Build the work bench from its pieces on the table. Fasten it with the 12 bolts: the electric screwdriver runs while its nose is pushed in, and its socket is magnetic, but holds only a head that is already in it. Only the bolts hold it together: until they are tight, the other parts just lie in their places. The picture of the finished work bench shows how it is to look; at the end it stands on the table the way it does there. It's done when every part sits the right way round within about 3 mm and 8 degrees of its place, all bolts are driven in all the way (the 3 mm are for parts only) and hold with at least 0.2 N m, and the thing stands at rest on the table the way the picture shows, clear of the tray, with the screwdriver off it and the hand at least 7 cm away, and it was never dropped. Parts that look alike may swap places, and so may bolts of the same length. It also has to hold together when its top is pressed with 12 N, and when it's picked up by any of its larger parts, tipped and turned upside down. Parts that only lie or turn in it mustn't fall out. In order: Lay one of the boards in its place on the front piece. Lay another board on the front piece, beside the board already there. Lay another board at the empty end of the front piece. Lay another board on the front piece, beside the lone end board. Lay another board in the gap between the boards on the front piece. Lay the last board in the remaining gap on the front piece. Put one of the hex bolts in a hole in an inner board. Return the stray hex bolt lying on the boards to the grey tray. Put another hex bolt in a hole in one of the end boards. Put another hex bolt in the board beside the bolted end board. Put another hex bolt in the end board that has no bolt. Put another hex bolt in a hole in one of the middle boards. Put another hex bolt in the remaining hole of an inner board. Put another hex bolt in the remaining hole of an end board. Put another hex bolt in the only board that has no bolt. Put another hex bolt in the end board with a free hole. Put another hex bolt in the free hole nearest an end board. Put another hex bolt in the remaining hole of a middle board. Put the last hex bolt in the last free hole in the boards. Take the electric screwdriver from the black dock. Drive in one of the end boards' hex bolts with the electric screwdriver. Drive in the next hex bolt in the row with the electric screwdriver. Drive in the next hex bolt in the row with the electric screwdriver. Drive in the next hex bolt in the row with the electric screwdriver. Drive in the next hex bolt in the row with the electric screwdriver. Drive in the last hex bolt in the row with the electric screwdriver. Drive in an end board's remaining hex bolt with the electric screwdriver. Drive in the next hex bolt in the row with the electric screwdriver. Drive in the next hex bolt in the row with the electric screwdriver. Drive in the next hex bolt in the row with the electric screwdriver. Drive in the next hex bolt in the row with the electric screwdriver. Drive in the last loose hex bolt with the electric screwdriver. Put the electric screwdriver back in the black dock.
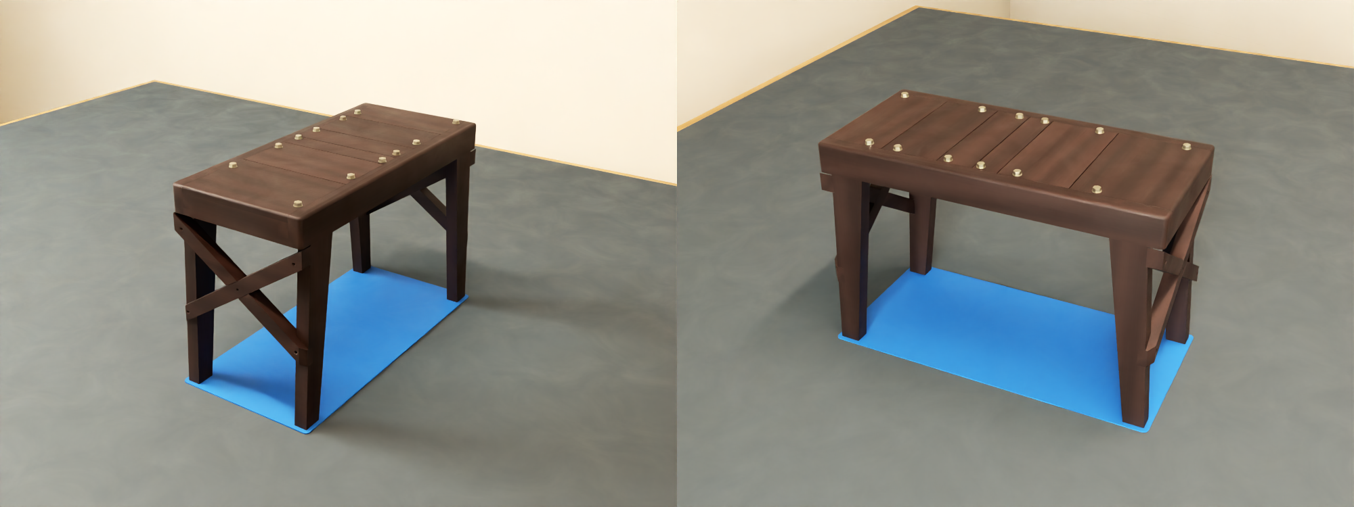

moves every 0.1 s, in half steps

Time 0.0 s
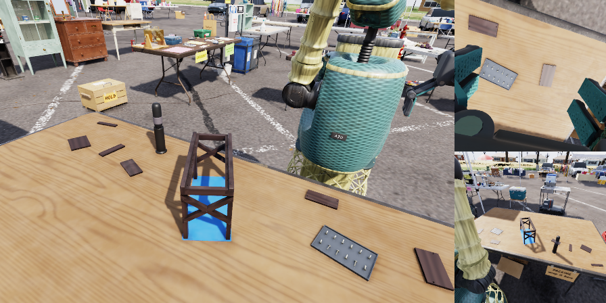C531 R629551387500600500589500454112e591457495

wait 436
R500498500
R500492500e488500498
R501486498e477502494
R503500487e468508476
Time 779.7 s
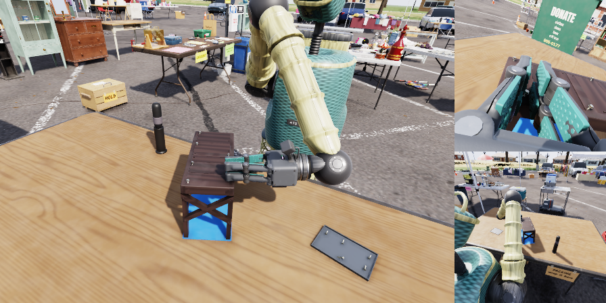C531 R510583371401512506506500600010e531501455

hold
hold
hold
hold
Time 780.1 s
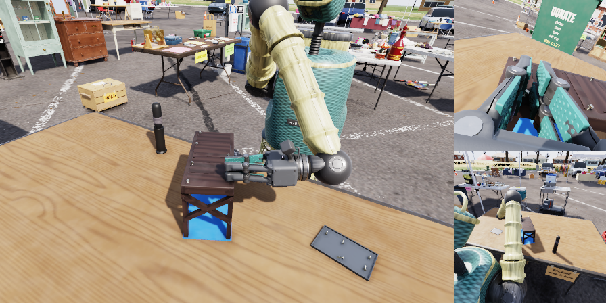C531 R510583371401512506506500600010e531501455

hold
hold
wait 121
R500494500e493498502
R502484501
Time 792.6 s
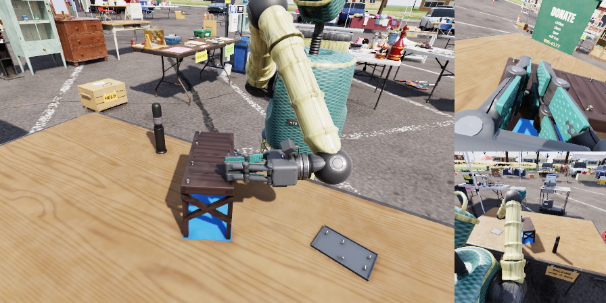C531 R510582371401512506506500600010e530501455

R517486496494500498500
R540496489487502494504
R561514483471506488500e512516486
R571530481451510480497
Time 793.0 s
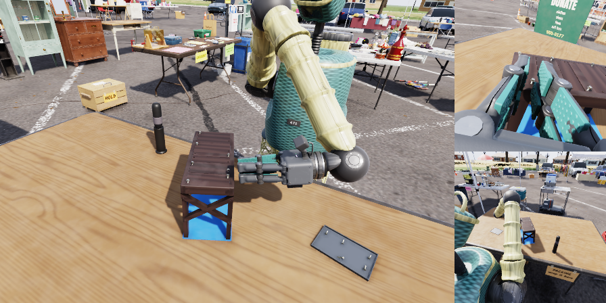C531 R519583368402520506509516598014e533502454

R569538482440514476500
R565534484437518473500e493516489
R557532485438522472500
R548530486438526472500
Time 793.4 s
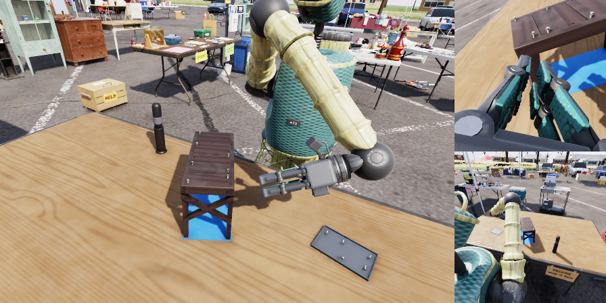C531 R533590365409542505530555578011e532505452

R548526486438530472500e484510494
R549526488441534471500
R545528490443536471500
R545526490446540471500e481508497
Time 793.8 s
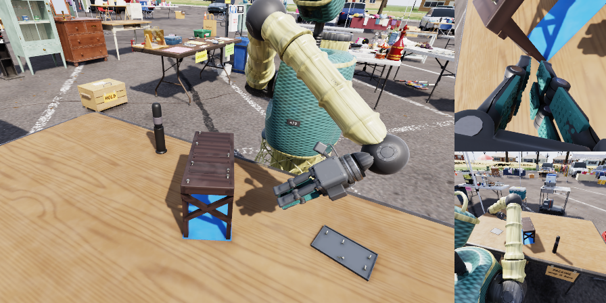C531 R543596362422562504559572538011e530507451

R546524489449542471500
R543526486451546472500e480510496
R541526488453548472500
R543526489457550470500
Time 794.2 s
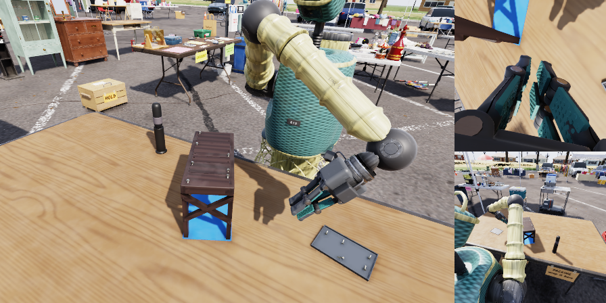C531 R552601360436576504576564494011e527509449

R542524491460554470500e480510499
R543522489462556471500
R544524487465556471500e481510497
R547526490469558469500
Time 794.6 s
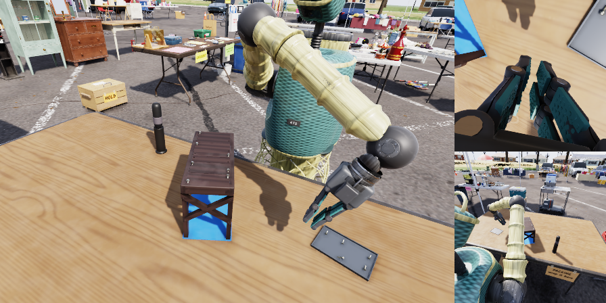C531 R562607357458591502573535442012e524511449

R547528490474560468500
R547526487477562468500e484516494
R551528485479564469500
R554532485484564469500e488522490
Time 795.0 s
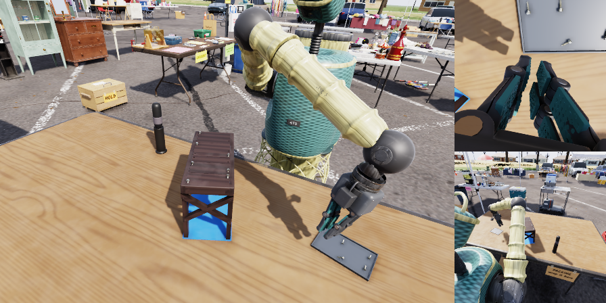C531 R572613355478597501547512413011e522514448

R562536484489564470500
R569542482492562470500e501532480
R565546484495550475500
R548550486497534482500
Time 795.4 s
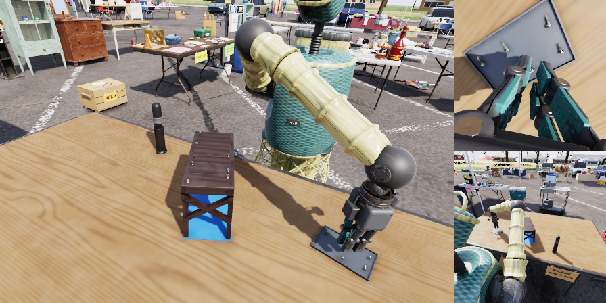C531 R587622351500600500503500400011e522520444

R529542490498518490500
R513532497
R502518501e494512495
hold
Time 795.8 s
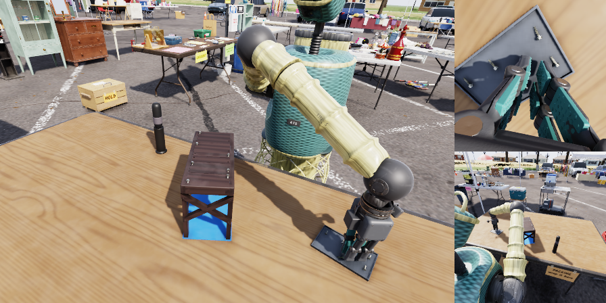C531 R590628350503600500498500400011e524524441

hold
hold
hold
R500500500
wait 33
R500504500
R499508502
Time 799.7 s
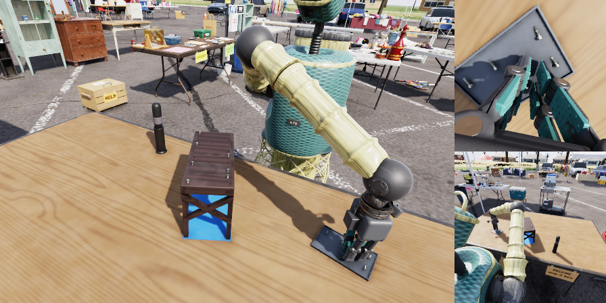C531 R590628350503600499498500400011e523525441

R499512502
R500512500
R500510500
R500506500
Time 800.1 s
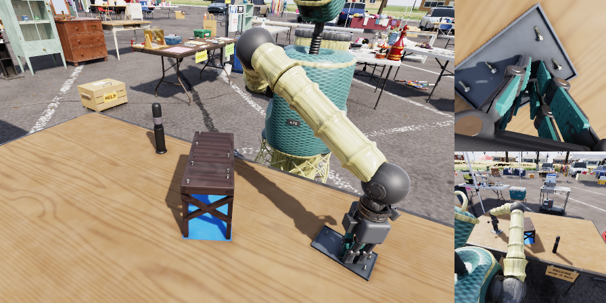C531 R590631350503600500498500400011e523526441

hold
R500500500500500500489
hold
hold
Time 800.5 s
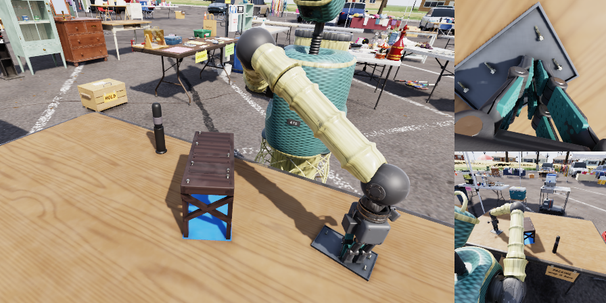C531 R590632350503600500498500400006e524526440

hold
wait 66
R502494501
R500486500
R500476500
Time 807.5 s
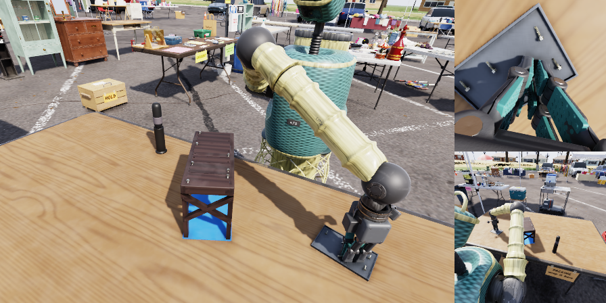C531 R590630350503600499498500400006e524525441

R500474500
R502478501
R502486501
R500494500
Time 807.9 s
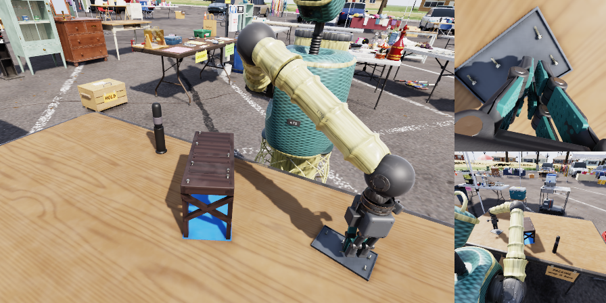C531 R590626351503600500498500400006e524523442

hold
hold
hold
hold
Re510492503
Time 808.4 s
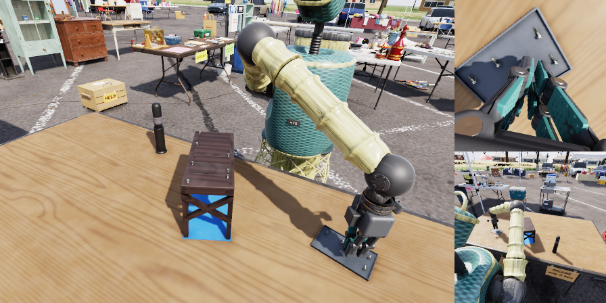C531 R590626350503600500498500400006e524523442

Re532474508
Re549462513
R502498501e555462515
Re557466513
